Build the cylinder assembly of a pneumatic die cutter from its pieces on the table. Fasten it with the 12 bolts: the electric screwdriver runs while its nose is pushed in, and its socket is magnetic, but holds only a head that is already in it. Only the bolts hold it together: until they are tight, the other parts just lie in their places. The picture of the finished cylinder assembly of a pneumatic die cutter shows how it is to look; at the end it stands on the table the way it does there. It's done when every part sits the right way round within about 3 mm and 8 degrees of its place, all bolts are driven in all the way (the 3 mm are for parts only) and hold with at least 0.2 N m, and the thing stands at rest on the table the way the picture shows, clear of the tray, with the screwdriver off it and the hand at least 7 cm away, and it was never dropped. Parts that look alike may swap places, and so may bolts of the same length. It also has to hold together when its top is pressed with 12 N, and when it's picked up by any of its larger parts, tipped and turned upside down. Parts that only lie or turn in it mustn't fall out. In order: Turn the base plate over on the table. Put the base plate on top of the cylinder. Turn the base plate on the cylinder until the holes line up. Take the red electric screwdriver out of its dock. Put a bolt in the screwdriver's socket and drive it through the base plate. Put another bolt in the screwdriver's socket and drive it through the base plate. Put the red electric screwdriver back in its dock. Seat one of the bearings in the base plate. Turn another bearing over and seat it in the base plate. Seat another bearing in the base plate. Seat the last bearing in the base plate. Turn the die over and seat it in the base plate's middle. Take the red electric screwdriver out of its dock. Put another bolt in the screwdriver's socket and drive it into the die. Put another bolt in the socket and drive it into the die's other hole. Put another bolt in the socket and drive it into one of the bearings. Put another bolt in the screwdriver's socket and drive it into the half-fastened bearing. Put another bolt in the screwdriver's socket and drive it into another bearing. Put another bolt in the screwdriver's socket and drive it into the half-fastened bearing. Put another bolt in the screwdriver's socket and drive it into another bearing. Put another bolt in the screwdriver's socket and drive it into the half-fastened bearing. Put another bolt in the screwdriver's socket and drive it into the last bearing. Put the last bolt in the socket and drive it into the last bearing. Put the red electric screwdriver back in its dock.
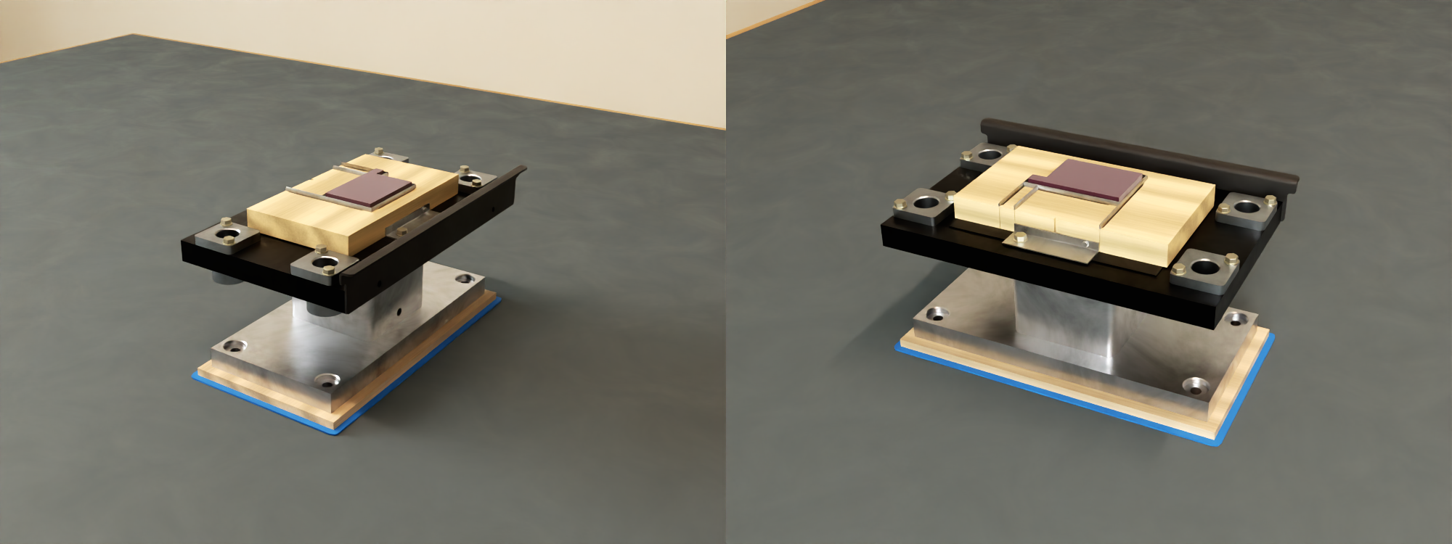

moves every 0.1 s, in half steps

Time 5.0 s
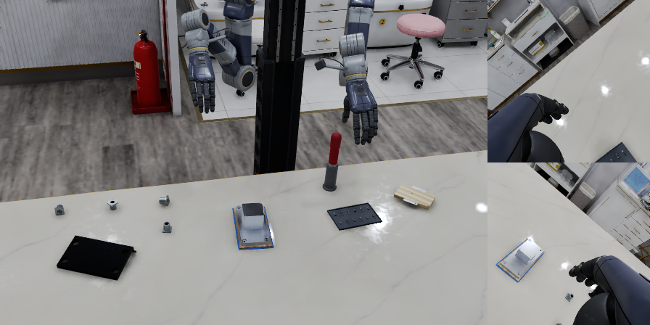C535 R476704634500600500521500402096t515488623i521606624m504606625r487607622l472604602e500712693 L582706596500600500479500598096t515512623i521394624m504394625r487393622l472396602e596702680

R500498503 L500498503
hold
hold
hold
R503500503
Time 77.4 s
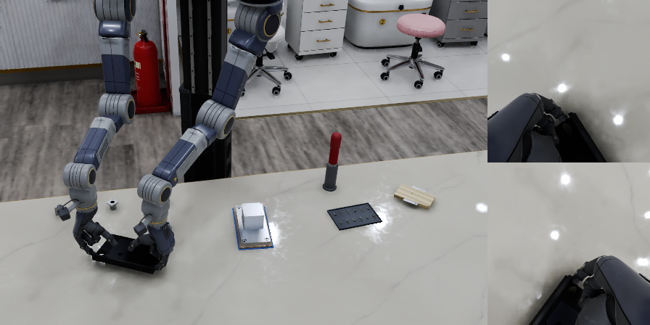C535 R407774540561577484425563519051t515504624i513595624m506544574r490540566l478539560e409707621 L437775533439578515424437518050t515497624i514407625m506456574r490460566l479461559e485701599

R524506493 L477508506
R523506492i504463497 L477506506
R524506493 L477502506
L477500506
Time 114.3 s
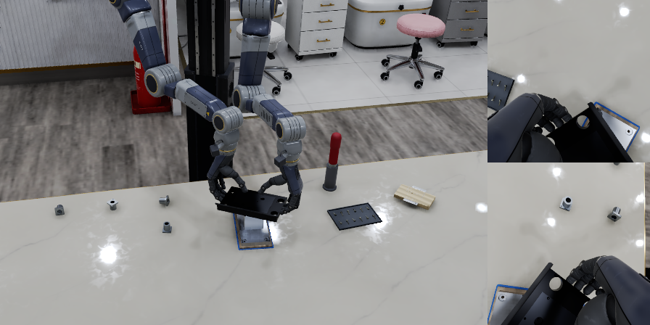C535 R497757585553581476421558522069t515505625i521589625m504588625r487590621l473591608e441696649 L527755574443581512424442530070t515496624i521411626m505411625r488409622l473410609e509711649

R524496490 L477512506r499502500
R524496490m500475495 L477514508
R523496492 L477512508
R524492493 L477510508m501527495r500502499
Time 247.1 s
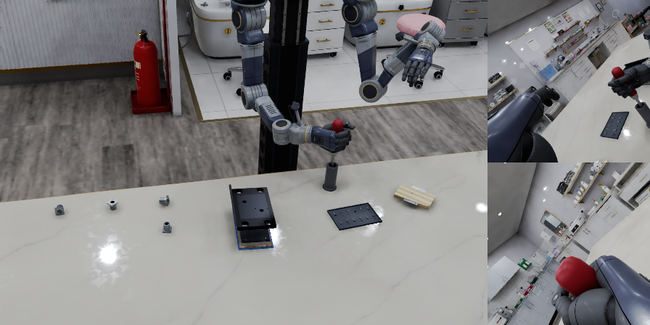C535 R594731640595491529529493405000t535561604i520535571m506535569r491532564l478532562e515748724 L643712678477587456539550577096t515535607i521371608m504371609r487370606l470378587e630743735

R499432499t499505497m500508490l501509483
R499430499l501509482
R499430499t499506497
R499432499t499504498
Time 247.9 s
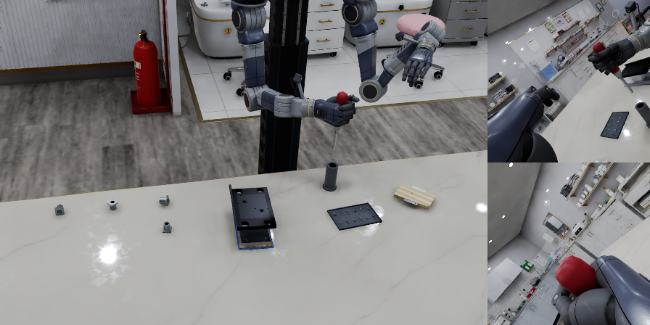C535 R594708639595492529529492405000t535561604i520535571m506535568r491532563l479532561e518747718 L643712678477587456539550577096t515535607i521371608m504371609r487370606l470378587e630743735

hold
Rl501510483
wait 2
Rr499510492
B503496500
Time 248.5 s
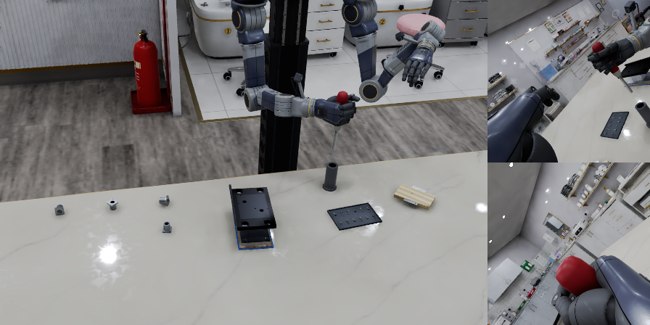C535 R595708639595492529529492405000t535561604i520535571m506535568r491532563l479532561e518747718 L643712678477587456539550577096t515535607i521371608m504371609r487370606l470378587e630743735

Rm500509491 B508488500
B514479500
B521470500
B527461501
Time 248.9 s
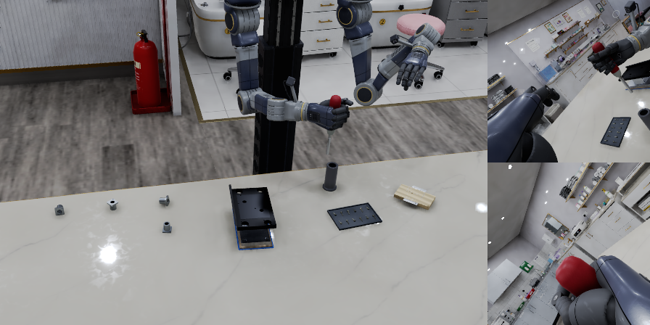C535 R586708630595492529529492405000t535561604i520535571m506535568r491532563l479532561e511747710 L635712669477587455539550577096t515535607i521371608m504371609r487370606l470378587e623743728

B531455501
Ri500512486l501509483 B533451501
B535448500
Rm499509491l500509483 B537446500
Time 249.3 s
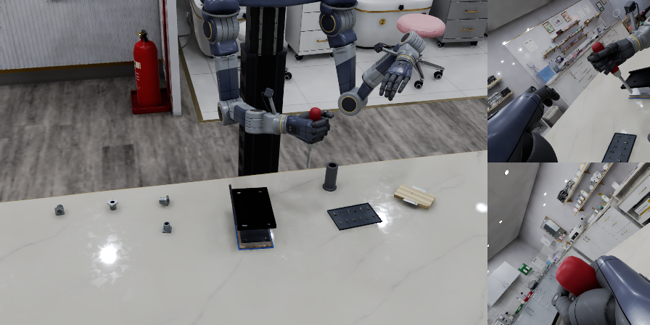C535 R568708610595492530529492405000t535561604i519535571m506535568r491532563l479532561e494747691 L617712650477587456539550577096t515535607i521371608m504371609r487370606l470378587e605743709

R497498503 B536447501
B534450501
Ri501512487 B531454500
B528460500
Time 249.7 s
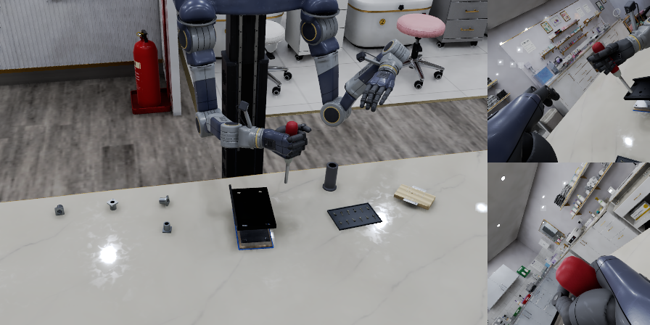C535 R551708591595491530529492405000t535561604i519535571m505535568r491532563l478531561e476747672 L599712631478587456539550577096t515535607i521371608m504371609r487370606l470378587e588743689

B523467501
Rm500509491r500510492 B517476500
B510485500
B504493501
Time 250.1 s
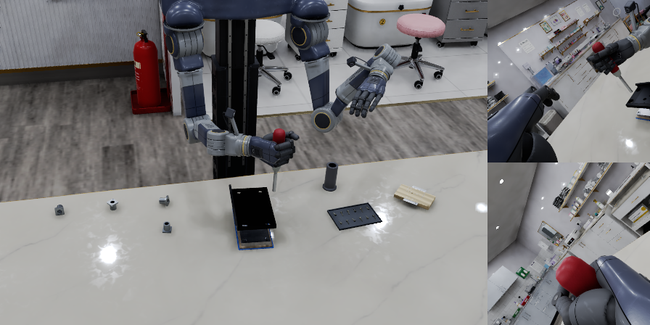C535 R543708582595491530529492405000t535561604i519535571m505536568r491532563l478531561e467747662 L591712622478587456539550578096t515535607i521371608m504371609r487370606l470378587e578743679

Ri502512487m501509491 B505491506
B512480514
B520467524
Rl500509483 B526457530
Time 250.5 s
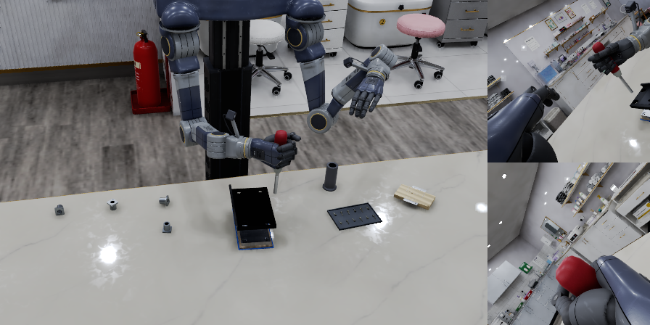C535 R543708578593492535534492406000t535561604i520535571m506536568r491532563l478531561e462747653 L589712620479586454535550579096t515535607i521371608m504371609r487370606l470378587e573743676

B529452532
B528452532
Rr499509491 B525458530
B520468524
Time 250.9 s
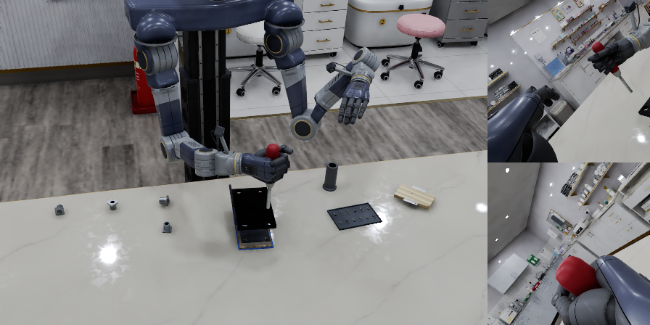C535 R537708564590491543543492410000t535561604i520535571m506536568r491532563l478531561e451747633 L579712610484587453528550582096t515535607i521371608m504371609r487370606l470378587e559743666

B512481514
Rm500509492
hold
hold
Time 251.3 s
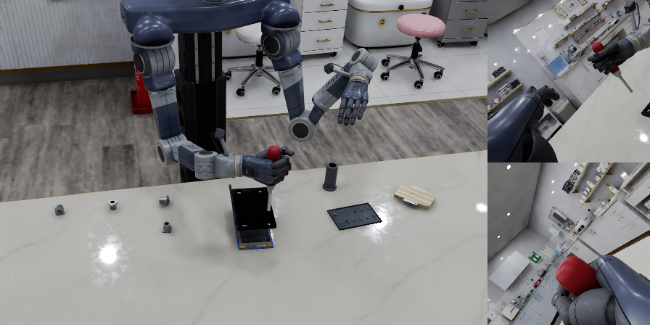C535 R538708563589492545544492411000t535561604i520535571m506536569r491532563l478531561e449747628 L579712610485587452526550583096t515535607i521371608m504371609r487370606l470378587e556743663

Ri501512487r499510492
Rm499508491
hold
Rm500508490
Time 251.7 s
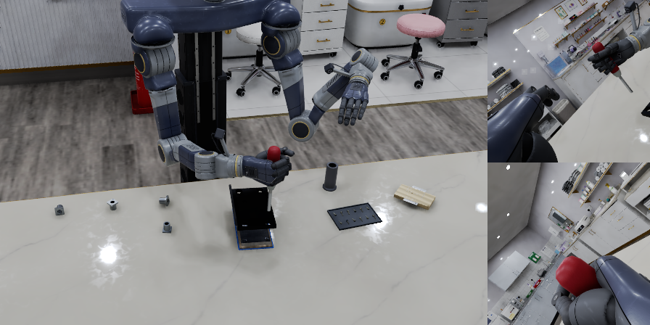C535 R537708563589491545544492411000t535561604i520535571m505536569r491532563l478531561e449747628 L579712609485587453526550583096t515535607i521371608m504371609r487370606l470378587e556743663

hold
hold
hold
hold
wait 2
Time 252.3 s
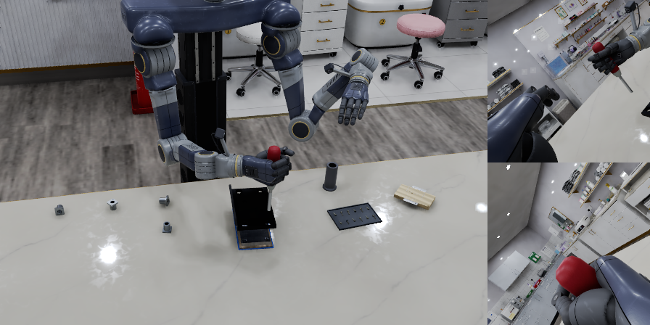C535 R538708563589491545544492411000t535561604i520535571m505536569r491532563l478531561e449747628 L579712610485587452526550583096t515535607i521371608m504371609r487370606l470378587e556743663

Rm500507490
hold
hold
Rm500508490
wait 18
Lt500497503i498504504m500511504r500504501
Rm501508491 Lt502491508i496512510m500543506r500532510l500509508
Rr498510492 Lt500483513i495519514m501574484r501573496l504547518
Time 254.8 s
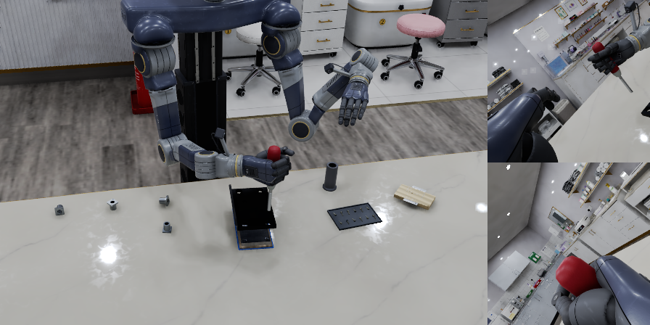C535 R538708563589491545544492411000t535561604i520535571m506535568r491532563l478531561e449747628 L579712610485587452526550583096t515532611i519375612m504387614r487380610l471380590e556743663

Lt498481512i496519511m502568465r502579469l508576496
Lt500486508m506539461r503553453l507569463
Lt500492503m502511481r502518465l508533455
Rr499510492 Lm500503492r501503488l502506475
